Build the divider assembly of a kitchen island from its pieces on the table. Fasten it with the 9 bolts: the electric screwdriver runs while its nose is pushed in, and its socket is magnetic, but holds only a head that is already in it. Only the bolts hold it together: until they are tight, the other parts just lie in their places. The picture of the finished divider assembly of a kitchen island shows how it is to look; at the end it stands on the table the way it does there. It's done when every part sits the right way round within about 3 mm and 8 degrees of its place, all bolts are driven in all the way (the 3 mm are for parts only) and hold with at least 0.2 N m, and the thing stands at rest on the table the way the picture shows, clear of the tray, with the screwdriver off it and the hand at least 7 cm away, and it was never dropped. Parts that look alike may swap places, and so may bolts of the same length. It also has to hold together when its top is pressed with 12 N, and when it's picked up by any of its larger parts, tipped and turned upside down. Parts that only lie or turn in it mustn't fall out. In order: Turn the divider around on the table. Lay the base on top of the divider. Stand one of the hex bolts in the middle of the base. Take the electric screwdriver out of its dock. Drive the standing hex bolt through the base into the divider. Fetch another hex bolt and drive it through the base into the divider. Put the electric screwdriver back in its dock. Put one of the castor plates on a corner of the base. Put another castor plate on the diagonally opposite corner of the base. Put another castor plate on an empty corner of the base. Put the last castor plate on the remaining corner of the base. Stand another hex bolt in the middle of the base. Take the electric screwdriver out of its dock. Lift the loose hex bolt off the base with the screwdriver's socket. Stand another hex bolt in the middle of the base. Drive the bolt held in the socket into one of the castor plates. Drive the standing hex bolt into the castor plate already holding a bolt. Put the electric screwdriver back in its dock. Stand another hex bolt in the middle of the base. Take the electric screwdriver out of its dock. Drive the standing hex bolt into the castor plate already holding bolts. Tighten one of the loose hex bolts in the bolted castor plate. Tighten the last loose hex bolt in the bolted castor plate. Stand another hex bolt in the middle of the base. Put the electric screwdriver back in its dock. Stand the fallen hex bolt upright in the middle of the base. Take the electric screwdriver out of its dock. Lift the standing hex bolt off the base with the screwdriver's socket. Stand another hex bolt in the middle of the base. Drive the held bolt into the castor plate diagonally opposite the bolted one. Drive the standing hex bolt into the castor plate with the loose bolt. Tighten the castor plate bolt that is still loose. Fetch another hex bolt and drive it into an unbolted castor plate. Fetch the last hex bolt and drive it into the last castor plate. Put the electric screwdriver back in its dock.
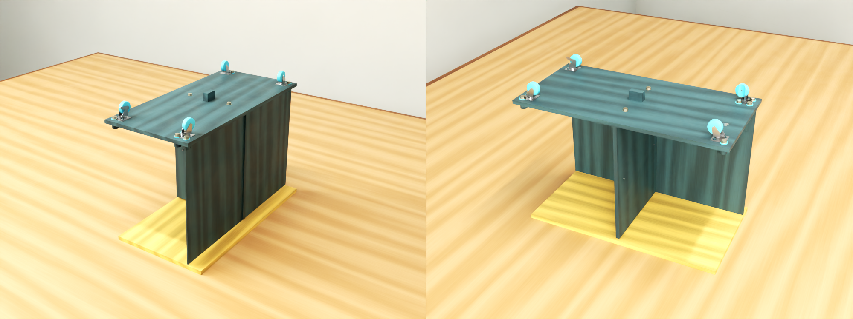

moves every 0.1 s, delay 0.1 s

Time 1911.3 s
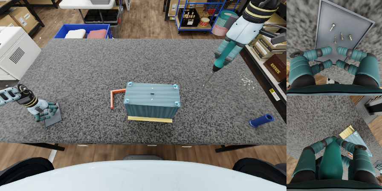C558 R569568333505600500430503429006t522489628i519511629m481504626r481492627e615538275 L358668318514599490567499574008t519512609i519488609m481488609r481512609e382565271 E500558

hold
hold
hold
hold
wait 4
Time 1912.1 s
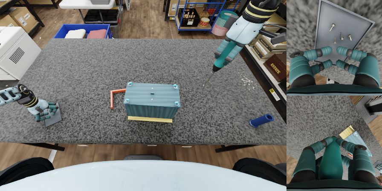C558 R569568333505600500430503429006t522489628i519511629m481504626r481492627e615538275 L358669318513599490567499574008t519512609i519488609m481488609r481512609e382565271 E500558

hold
hold
hold
hold
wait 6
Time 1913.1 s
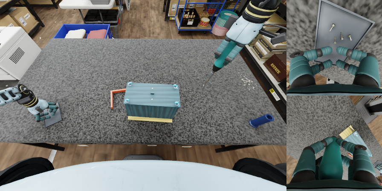C558 R569568333505600500430503429006t522489628i519511629m481504626r481492627e615538275 L358669318513599490567499574008t519512609i519488609m481488609r481512609e382565271 E500558

hold
hold
hold
hold
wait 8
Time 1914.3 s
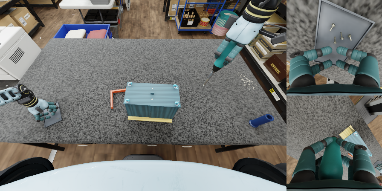C558 R569568333505600500430503429006t522489628i519511629m481504626r481492627e615538275 L358669318513599490567499574008t519512609i519488609m481488609r481512609e382565271 E500558

hold
hold
hold
hold
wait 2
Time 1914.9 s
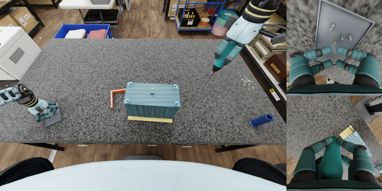C558 R569568333505600500430503429006t522489628i519511629m481504626r481492627e615538275 L358669318513599490567499574008t519512609i519488609m481488609r481512609e382565271 E500558

hold
hold
hold
hold
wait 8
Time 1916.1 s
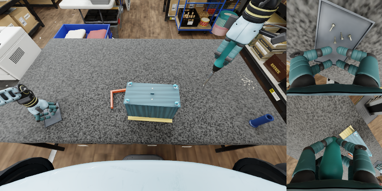C558 R569568333505600500430503429006t522489628i519511629m481504626r481492627e615538275 L358669318513599490567499574008t519512609i519488609m481488609r481512609e382565271 E500558

hold
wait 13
L499500500
L497502502
L497505503
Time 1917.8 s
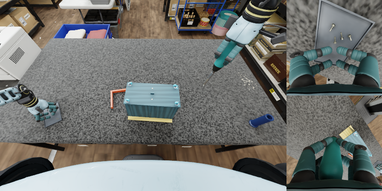C558 R569568333505600500430503429006t522489628i519511629m481504626r481492627e615538275 L358669318513599490567499574008t519512609i519488609m481488609r481512609e382566271 E500558

L498507502500499500500
L499507501
L500506500
L500504499
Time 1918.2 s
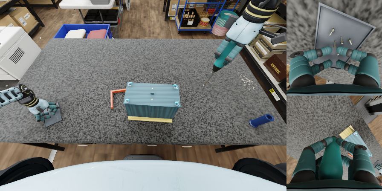C558 R569568333505600500430503429006t522489628i519511629m481504626r481492627e615538275 L357671319514598489566499575008t519512609i519488609m481488609r481512609e385569273 E500558

hold
hold
hold
hold
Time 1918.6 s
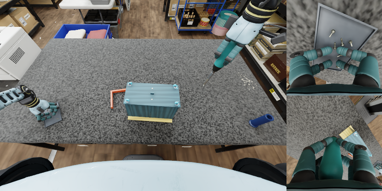C558 R569568333505600500430503429006t522489628i519511629m481504626r481492627e615538275 L357672320513599490566499575007t519512609i519488609m481488609r481512609e386570274 E500558

hold
hold
Lt500501501i500499501
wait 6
Li500499502
hold
hold
hold
L501499499501499499500
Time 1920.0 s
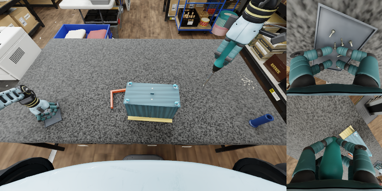C558 R569568333505600500430503429006t522489628i519511629m481504626r481492627e615538275 L356672320513599490566499575007t519512609i519488609m481488609r481512609e386570274 E500558

L501498499502499498500i500498502
L501497498503499497500
L501496498504499496500
L500496498
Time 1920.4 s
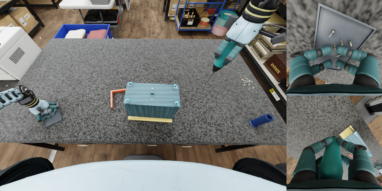C558 R569568333505600500430503429006t522489628i519511629m481504626r481492627e615538275 L357671320515599492566497575008t519512609i519488610m481488609r481512609e385570273 E500558

Li500499500
Li500501499
hold
Li500501499
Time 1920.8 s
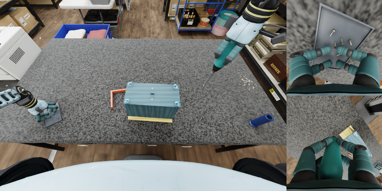C558 R569568333505600500430503429006t522489628i519511629m481504626r481492627e615538275 L357671320517598494565493576009t519512610i519487610m481488609r481512609e384569272 E500558

hold
hold
hold
hold
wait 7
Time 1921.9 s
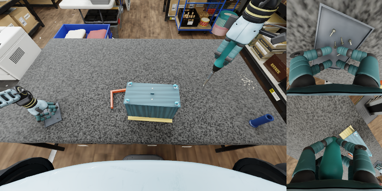C558 R569568333505600500430503429006t522489628i519511629m481504626r481492627e615538275 L357671320517598494565493576009t519512610i519488609m481488609r481512609e384569272 E500558

hold
hold
hold
hold
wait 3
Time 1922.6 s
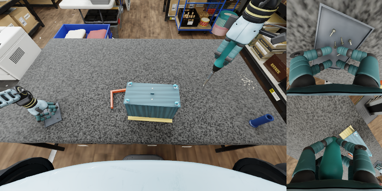C558 R569568333505600500430503429006t522489628i519511629m481504626r481492627e615538275 L357671320517598494565493576009t519512610i519488609m481488609r481512609e384569272 E500558

hold
hold
hold
hold
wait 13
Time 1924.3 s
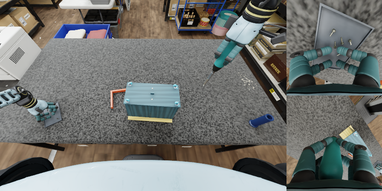C558 R569568333505600500430503429006t522489628i519511629m481504626r481492627e615538275 L357671320517598494565493576009t519512610i519488609m481488609r481512609e384569272 E500558

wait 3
L502499499
L503499499
L503499498
L502499498
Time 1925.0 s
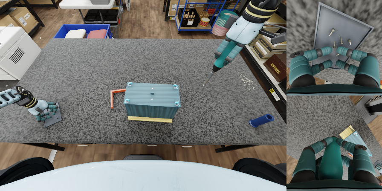C558 R569568333505600500430503429006t522489628i519511629m481504626r481492627e615538275 L357671320517598494565493576009t519512610i519488609m481488609r481512609e384569272 E500558

hold
hold
hold
hold
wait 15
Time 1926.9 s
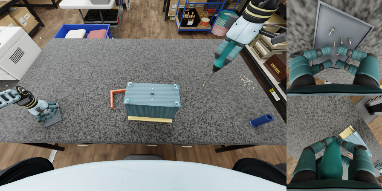C558 R569568333505600500430503429006t522489628i519511629m481504626r481492627e615538275 L358671319517598494565493576009t519512610i519488609m481488609r481512609e384568271 E500558

hold
hold
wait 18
Lt500495500i500505500m500505500r500495500
hold
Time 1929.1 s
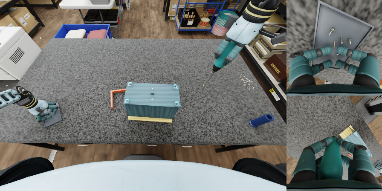C558 R569568333505600500430503429006t522489628i519511629m481504626r481492627e615538275 L358671319517598494565493576009t519512610i519488609m481488609r481512609e384568271 E500558

Lt500494500i500505500m500505500r500495500
Lt500495500i500505500m500505500r500495500
Lt500498498i500503498m500502498r500497498
Lt500498498i500503498m500503498r500497498
